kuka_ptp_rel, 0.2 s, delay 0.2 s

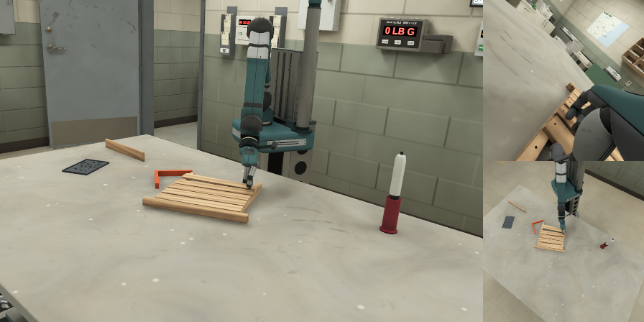R joints -60 30 126 -28 0, 321 474 21, 13 22 -97, 49 84 25, 27, tips 16 17 107, 16 76 108, 7 44 74. Torso joints 508. Base. Camera 905 1599 501, -42 -86 -29, -90 42 6

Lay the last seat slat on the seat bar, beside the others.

PTP_REL {A1 2.45, A2 -1.21, A3 2.09, A4 -0.87, A5 0.03}
GRIP(27.7)
